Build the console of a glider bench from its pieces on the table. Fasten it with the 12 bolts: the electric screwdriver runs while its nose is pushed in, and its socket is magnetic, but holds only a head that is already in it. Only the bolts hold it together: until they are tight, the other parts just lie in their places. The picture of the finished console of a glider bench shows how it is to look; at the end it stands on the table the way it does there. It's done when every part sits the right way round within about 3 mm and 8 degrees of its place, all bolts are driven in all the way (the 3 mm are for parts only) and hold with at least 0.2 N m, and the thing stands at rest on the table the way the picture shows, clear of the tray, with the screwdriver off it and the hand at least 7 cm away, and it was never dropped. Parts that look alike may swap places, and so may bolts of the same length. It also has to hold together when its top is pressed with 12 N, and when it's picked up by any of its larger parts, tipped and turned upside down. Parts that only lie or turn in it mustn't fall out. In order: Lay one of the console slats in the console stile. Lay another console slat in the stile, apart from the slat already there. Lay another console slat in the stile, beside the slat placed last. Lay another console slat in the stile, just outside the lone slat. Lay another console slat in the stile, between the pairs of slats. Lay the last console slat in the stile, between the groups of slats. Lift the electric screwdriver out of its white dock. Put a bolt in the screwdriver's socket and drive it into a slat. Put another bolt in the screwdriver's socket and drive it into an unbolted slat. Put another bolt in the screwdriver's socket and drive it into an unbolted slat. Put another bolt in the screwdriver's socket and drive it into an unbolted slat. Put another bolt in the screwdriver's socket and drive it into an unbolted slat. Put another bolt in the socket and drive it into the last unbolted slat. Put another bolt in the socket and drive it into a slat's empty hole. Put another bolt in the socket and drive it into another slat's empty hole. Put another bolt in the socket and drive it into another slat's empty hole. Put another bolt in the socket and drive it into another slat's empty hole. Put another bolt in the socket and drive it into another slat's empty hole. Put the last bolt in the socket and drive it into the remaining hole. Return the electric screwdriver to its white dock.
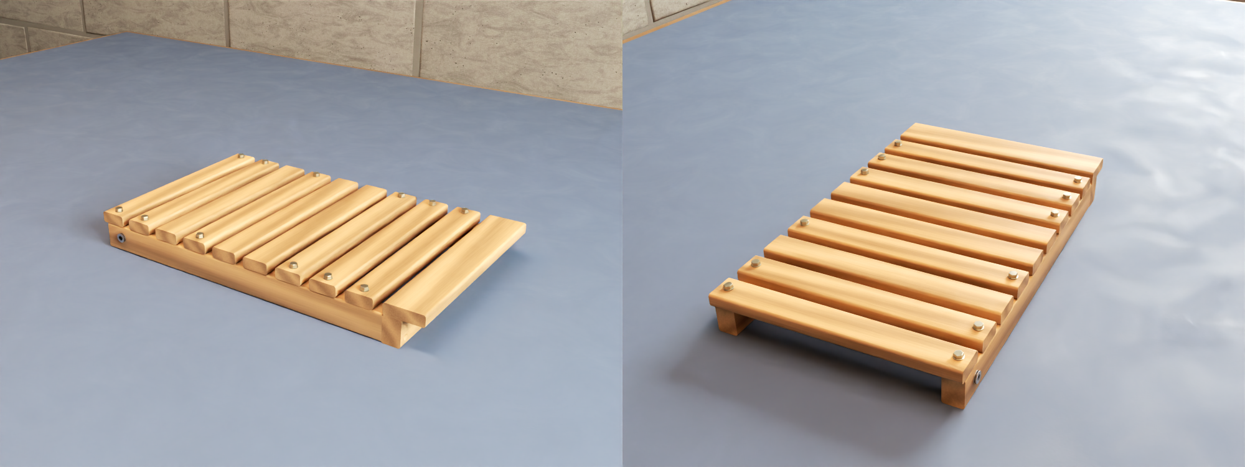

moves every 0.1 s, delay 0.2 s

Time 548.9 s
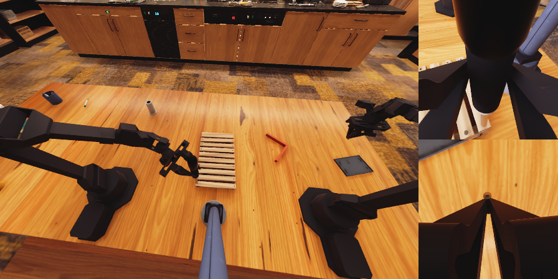C554 R663633357493599509402492517002 L489620305581537454448507415029

R438497537503508505500
R435496533503509506500
R433495530502509506500 L500500500501500500500
R431496526502509507500 L500503500
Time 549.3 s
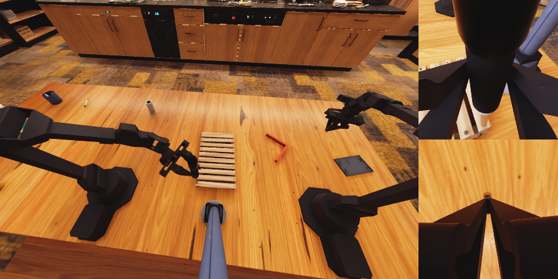C554 R644634368488599511405486527002 L489620305581537454448507415029

R430497523501508507500 L499505500501500501500
R428498519500508507500 L498508501502500502500
R427499515500508507500 L498510501
R427499511499508507500
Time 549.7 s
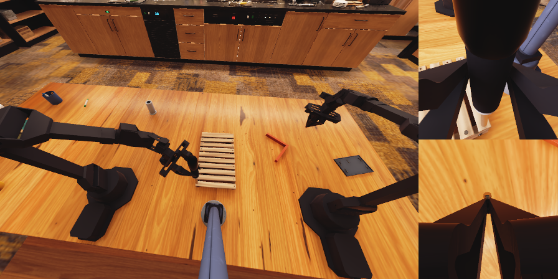C554 R622634375482598512410479538002 L489620305581537454448507415029

R427498507499508507500
R428497502498508507500
R427497496498508507500
R428496491497508507500 L497507501
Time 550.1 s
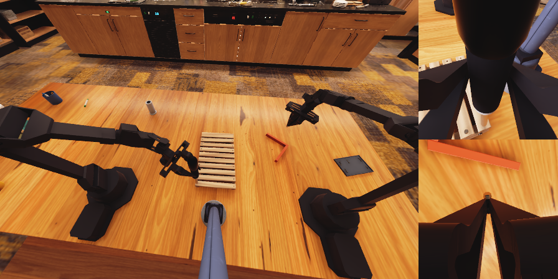C554 R599636377476597510416475548002 L489621305581538454448507415029

R429496488496508507500
R431497486496508507500
R432497484495508507500
R432497480495508507500 L498507502
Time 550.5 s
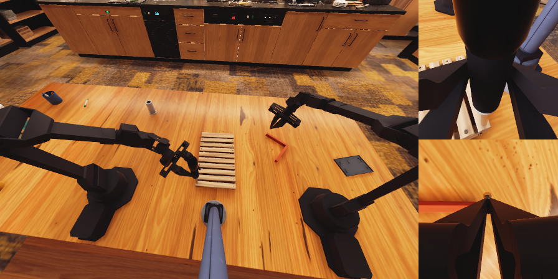C554 R577637373471595506423473558002 L489621305581538454448508415029

R433496476494507507500
R434497472494507506500
R435497468493507506500 L498507501
R437496465493507505500
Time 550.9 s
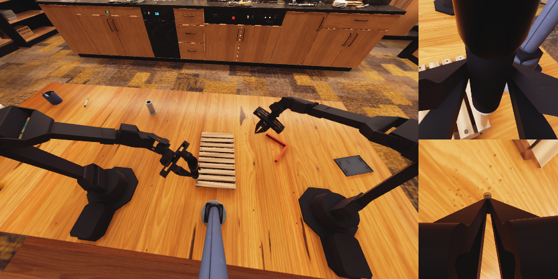C554 R557638365466594502431474567002 L489621305581538454448508415029

R438496462493507505500 L498507501
R440496459492507505500 L498508501
R442497456492507504500
R444498453491507504500
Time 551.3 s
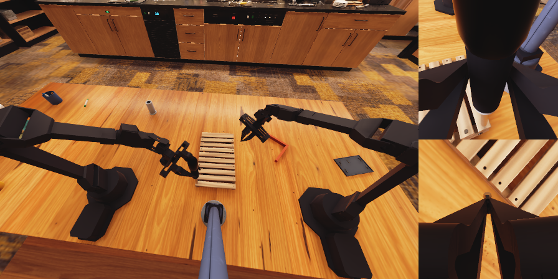C554 R538639353462592495438478576002 L489621305581538454448508415029

R446497450491507503500
R450497448491507503500 L498507501
R453496446491507503500
R456497443490507502500
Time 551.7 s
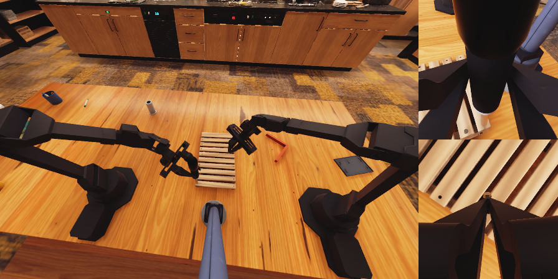C554 R522641337460591488445487583002 L489622305581538454448508415029

R459498441490507502500 L498507501
R464499442491506501500
R471501448492505501500 L498507501
R483510463495503501500
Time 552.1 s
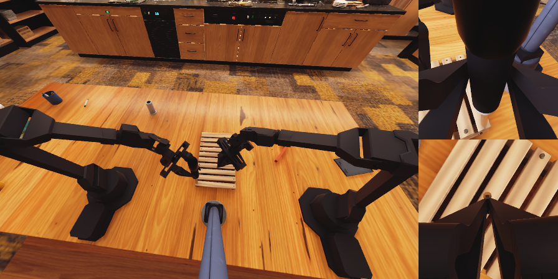C554 R509642319459589481453497588002 L489622305581538454448507415029

R494518478497502501500 L498507501
R501521489499501500500
R503517495 L498507501
R501511496
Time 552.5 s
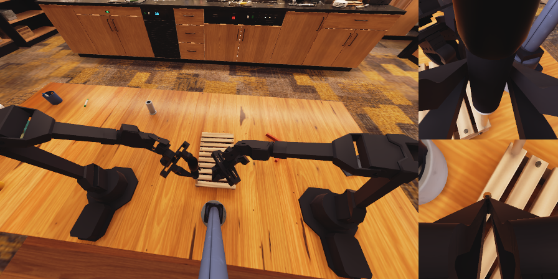C554 R504646306459588477455503589002 L489622305581538454448507415029

R500507496 L498507501
R499504497
L498507501
R498500498
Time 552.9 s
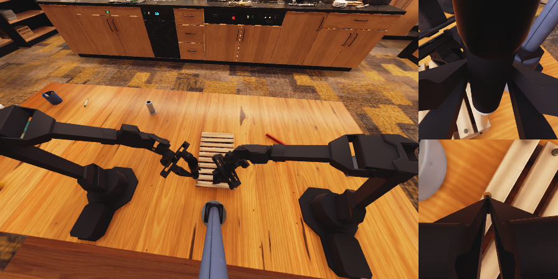C554 R505651305459588477456503590002 L489622305581538454448507415029

R498500499 L498507501
R498500498
R498500498
hold
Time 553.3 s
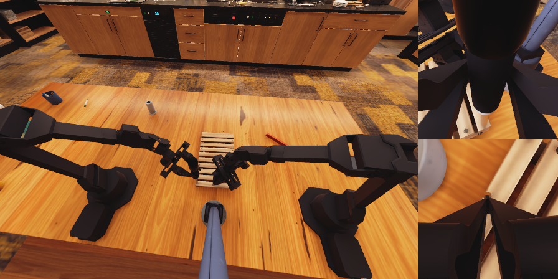C554 R505652305459588477456503590002 L489622305581538454448507415029

R498499499 L498507501
hold
R498499499 L498507500
hold
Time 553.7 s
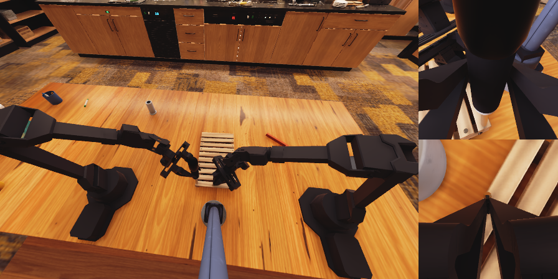C554 R505653305459588477456503590002 L489622305581538454448507415029

L498507500
R499499500
R501500500500500500500
R502501500
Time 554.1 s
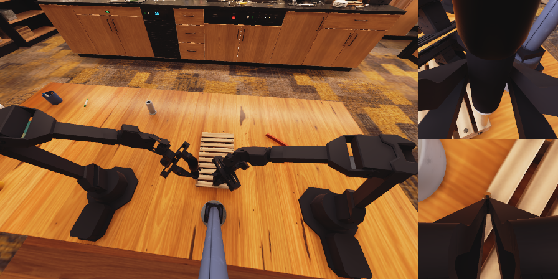C554 R505653305459588477456503590002 L489622305581538455449507414029

hold
R502502500
hold
hold
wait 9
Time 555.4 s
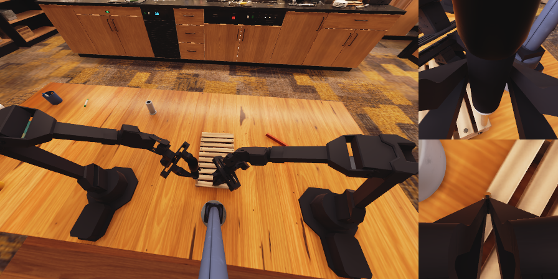C554 R505653305459588476456503590002 L489623305581538455449507415029

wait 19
L499502500501500501500
L502486501501500498500
L504469502501500496500
L505461502
L504456502
L503453502
L502457502
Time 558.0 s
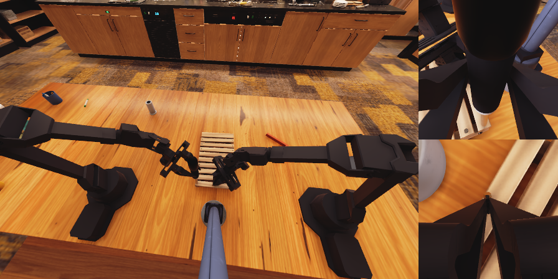C554 R505653305459588477456503590002 L489620305580539454448506415029

L504458502
R502497500 L507460503
R498482500501499502500 L512464505502501496500
R497466501500499504500 L516469506501501497500
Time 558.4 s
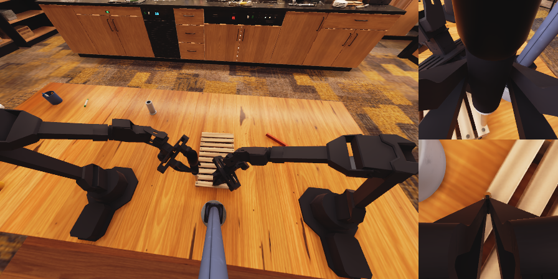C554 R505653305459588477456503590002 L490611305580538455449506414029

R506459502497499506500 L518471507501500497500
R516454504492499509500 L520475508
R530458507485499513500 L520475509
R540464507479499517500 L520474509501499497500
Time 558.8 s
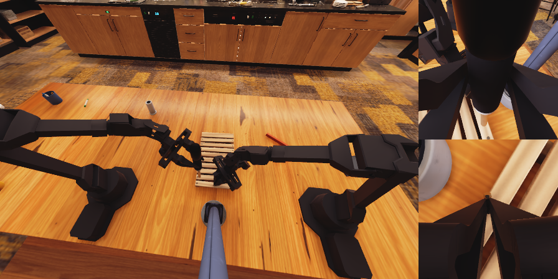C554 R506650304460588474455505589002 L493605307580538454448507415029

R540466509476502523500 L520474509
R535466511477505528500 L520474509
R528467516480510532500 L521475509501499497500
R523468521484514534500 L521475509
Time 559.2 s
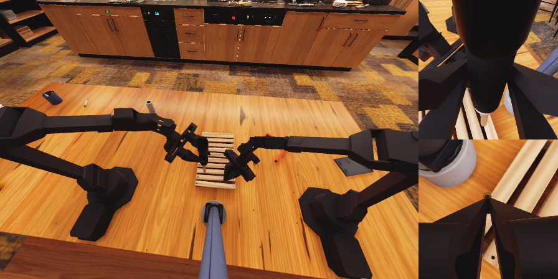C554 R517642306449575458451515586002 L498600309581539456449507414029

R520470529489518534500 L521475510
R520471535493521533500 L521475510501499497500
R522472541498525531500 L520475510
R524473543501526528500 L520475510501499498500
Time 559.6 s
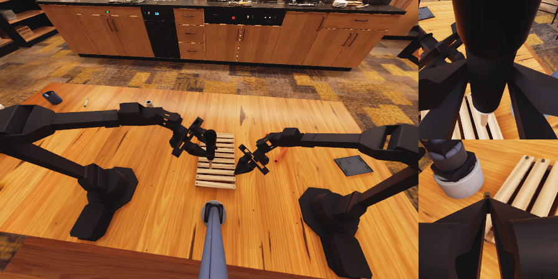C554 R526635312424544453455515588002 L504596312581539457450507413029

R523472541503524523500 L521475510501499497500
R519469536504520518500 L522475511501498497500
R510466527504513512500 L522476511
R503466519 L522476510501498497500
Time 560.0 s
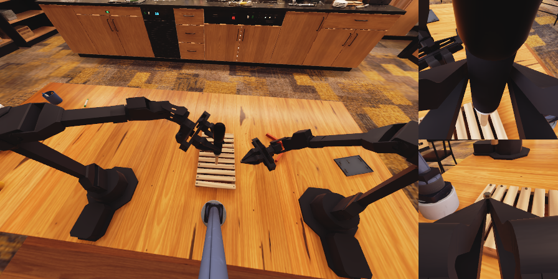C554 R534630325405518475476505597002 L510593315581540458451506413029

R499469512503503504500 L521476510
R497473510 L521476510501498497500
R498478508 L521475510
R499482507 L521475509501498497500
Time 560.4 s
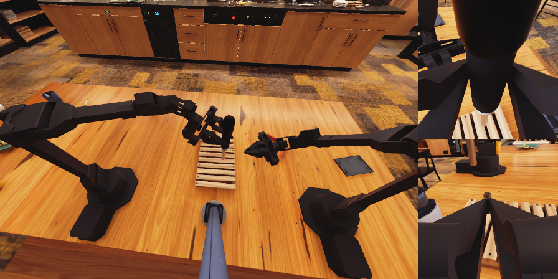C554 R536623331401510486486503599002 L517590319582540460453507412029

R499484506 L521475509501498496500
L521476509501498496500
L521476510501498496500
L521476511501497496500
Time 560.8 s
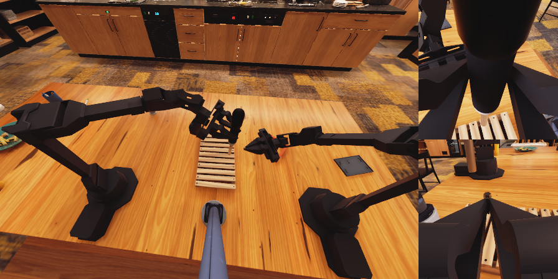C554 R536620333401510487487503599002 L523587322583541462455506411029

R499491501503500502500 L520476511501497496500
R500492500502500502500 L520477511501497496500
R500493500 L520477512501497496500
L519478512501497496500
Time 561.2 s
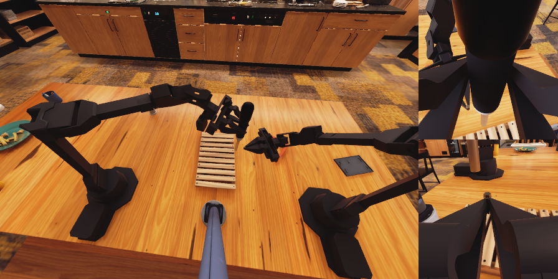C554 R536619333401510487487502599002 L530584326584540464458507409029

L517480511501497496500
L513482509501497495500
L509485506
L506486505
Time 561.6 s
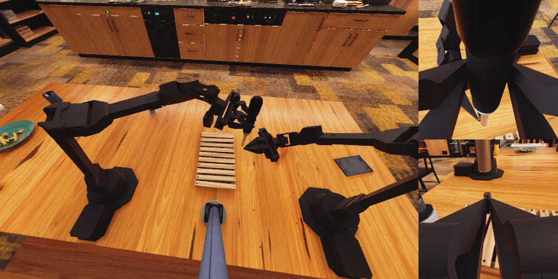C554 R536619333401510487487502599002 L536582330585540467461507408029

hold
hold
L499478500
L497475500501499495500
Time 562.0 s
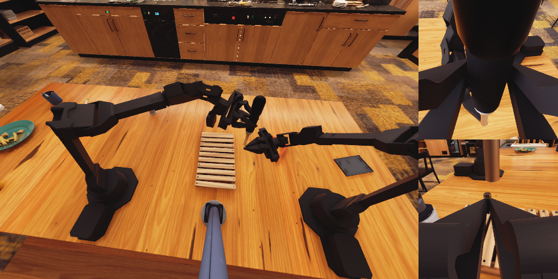C554 R536619333401510487487502599002 L538584331586540468462507408029

L497474500
hold
hold
hold
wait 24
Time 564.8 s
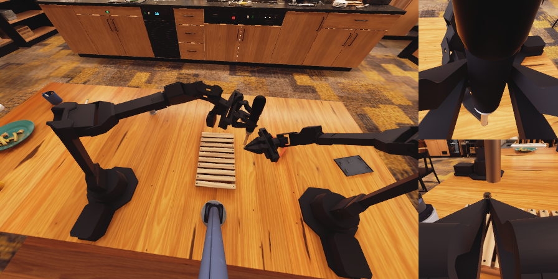C554 R536619333401510487487502599002 L538584332586540468463507408029

hold
hold
hold
hold
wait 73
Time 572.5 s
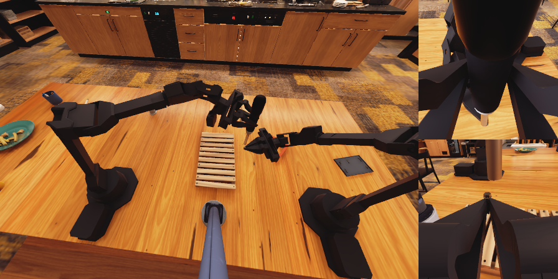C554 R536619333401510486487502599002 L538583332586540468463507408029

hold
hold
hold
hold
hold
hold
hold
hold
hold
hold
hold
hold
R499493501
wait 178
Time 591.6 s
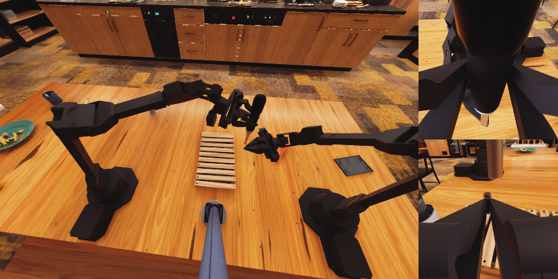C554 R536619333401510487487502599002 L538583332586540469463508408029

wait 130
R499490503
R499485505502500502500
R499481506503500501500
R499479507
R500480506
R499482506504501502500
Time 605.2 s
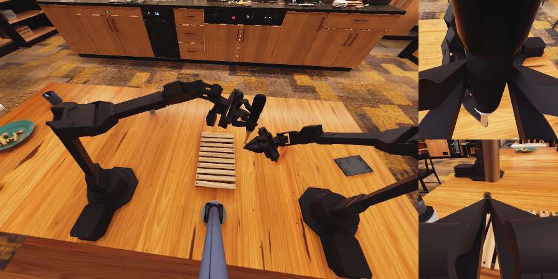C554 R535618334401510486486503599002 L538583332586540469463508408029

R499480505504501503500 L497483498
R499476505504501505500 L496487498500500498500
R498472504504501506500 L496491498500500499500
R498468504504500508500 L496495498501500500500
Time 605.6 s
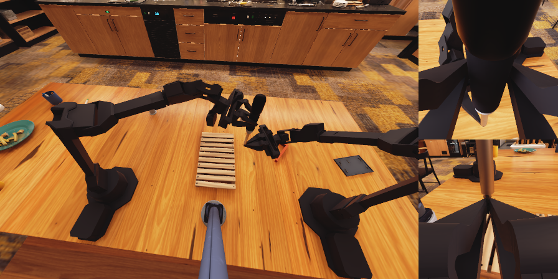C554 R535616335401510486487502599002 L538583332586540469463508408029

R497466503 L496497497
R497467502 L496497497501501500500
R497469502
R497469502
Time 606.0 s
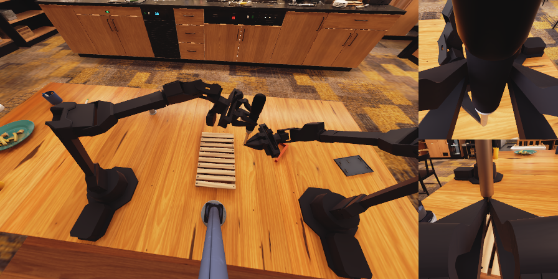C554 R535614335401509486486502599002 L538582332586540469463508407029

hold
hold
R498478501504501505500 L498493497500500499500
R499486501503501503500 L498489497500500498500
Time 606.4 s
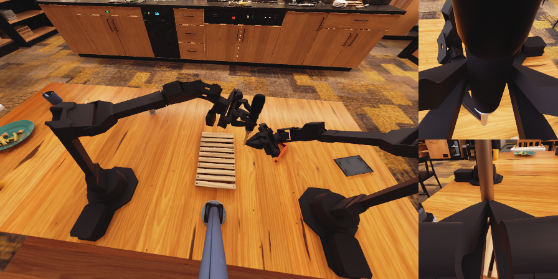C554 R535613335401508486486503599000 L538583332586540469463508407029

R499489500502501502500 L498487497
hold
hold
hold
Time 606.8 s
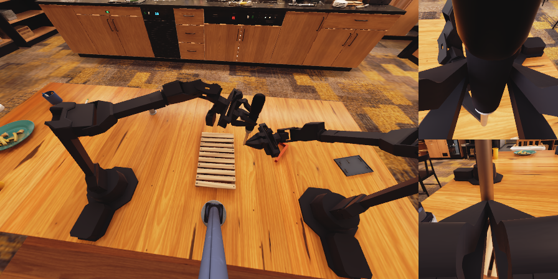C554 R535614335401509486486503599000 L538582332586540469463507407029

R500487501
hold
hold
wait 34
R500487501502501503514
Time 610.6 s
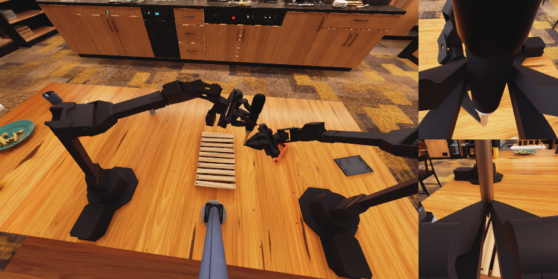C554 R535614335401509486486503599002 L538582332586540469463507407029

R500487501502501503512
hold
hold
hold
hold
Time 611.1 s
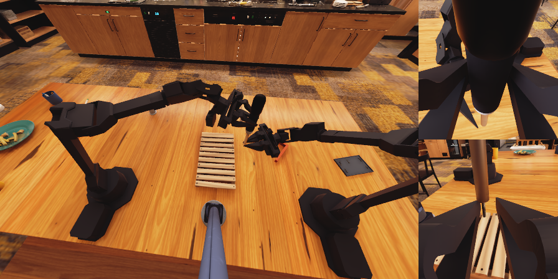C554 R535614335401509486487503599014 L538582331586540468463507407029

R501488500
R506490500502500502500
R513491501
R522492502 L498487500501500497500
R528492503
R530493504
R528492503503499501500
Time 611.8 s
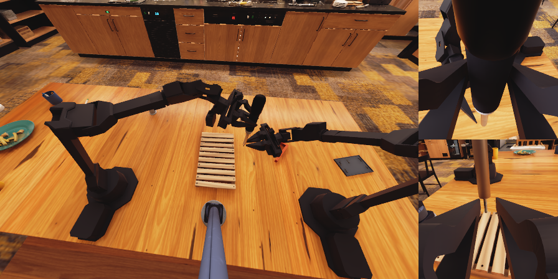C554 R537614335401509486487503599014 L538583331586540469463507407029

R524493502
R519493500
R512493500502500501500
R506494501
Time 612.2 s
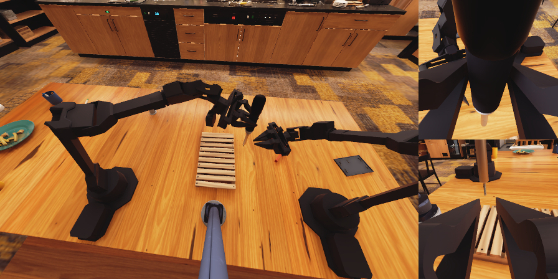C554 R546614337401509486486503599014 L538583331586540469463507408029

hold
hold
hold
hold
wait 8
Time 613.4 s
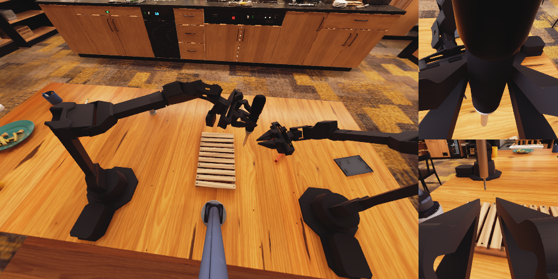C554 R549614337401509486487503599014 L538583331586540468463507408029

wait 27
R500492500
R500484500
R499474500503500501500
R498461501504499501500
R497455502505499499500
R490472506505496490500
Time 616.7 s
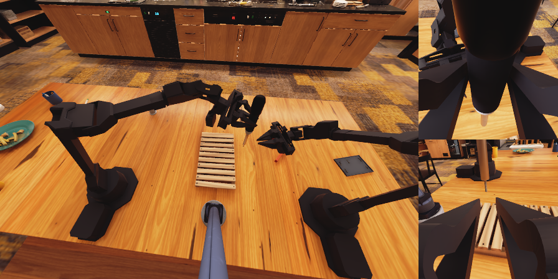C554 R549613337401509486486504599014 L538583331586541468463507408029

R481496512506494479500
R474518519509494470500
R471533526513495466486
R471540533516497465500
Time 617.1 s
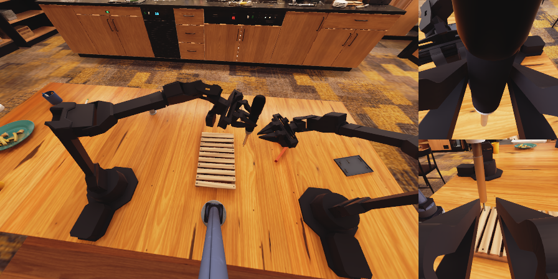C554 R547605339403519483484504599014 L538583331586541468463507408029

R472542540519499466500
R471543545522500469500
R470542548524501472500
R467540549525501477500
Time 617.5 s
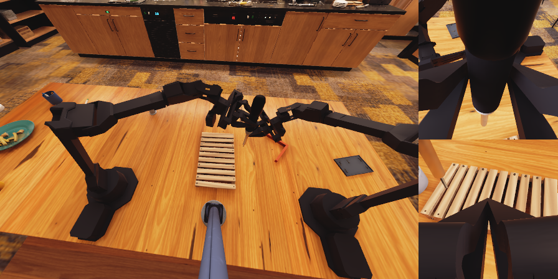C554 R538618347419556484480500598000 L538583331586541468463507408029

R465537548525501480500
R465533544524500485500
R468530538521500489500
R480528528516500493500
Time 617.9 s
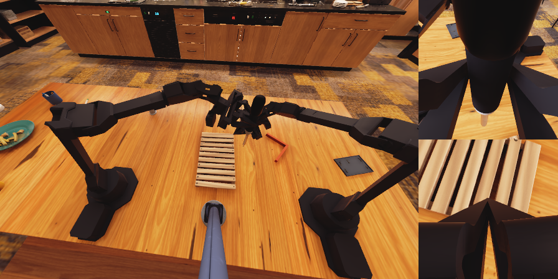C554 R529634361439579501479483596000 L538583331586541468463507408029

R493526518
R502519511505501499500
R505514507
R505509505
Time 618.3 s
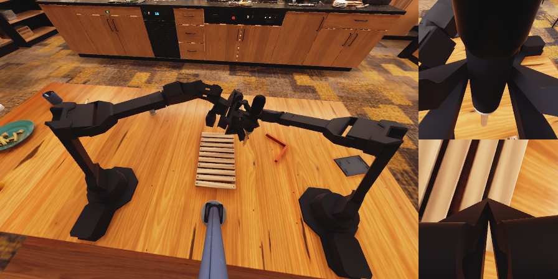C554 R522645370448584514476469592000 L538583331586541468463507408029

R504505504
R502502503
R501501502
hold
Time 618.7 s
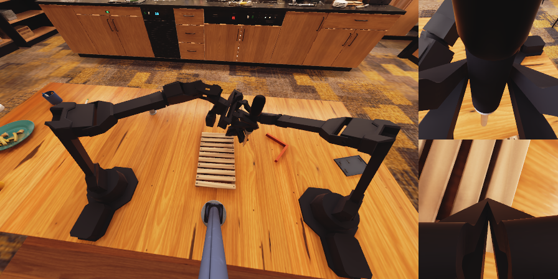C554 R523650371449584516476468592000 L538583331586541468463507408029

R500499502
R500498502
R500498502
R501498503
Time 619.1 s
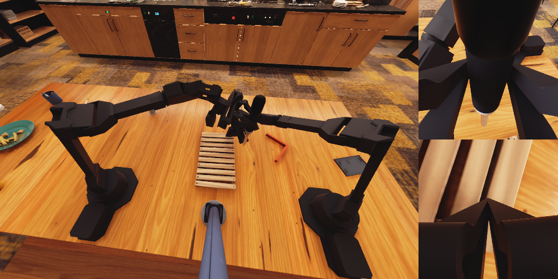C554 R524651371449584516476468592000 L538583331586541468463507408029

R501499503
R501499503
hold
R500497502
